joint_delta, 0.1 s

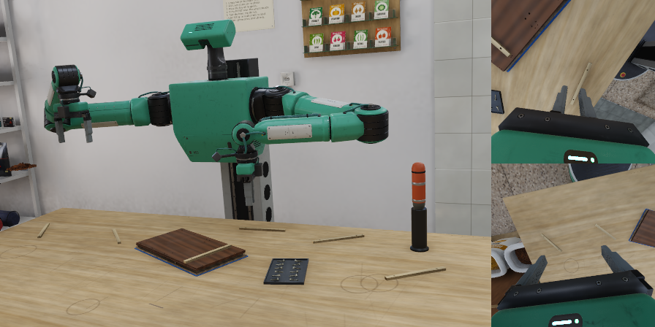R joints 87 63 -60 117 -78 115 -124, 473 -332 311, 0 0 -100, 0 100 0, 110. L joints 75 65 -83 136 81 -90 -4, 397 260 105, 0 0 -100, -97 -25 0, 23. Torso joints 561. Base. Camera 1797 938 528, -88 -43 -19, -42 90 -8

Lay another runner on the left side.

L458502472519440528449500
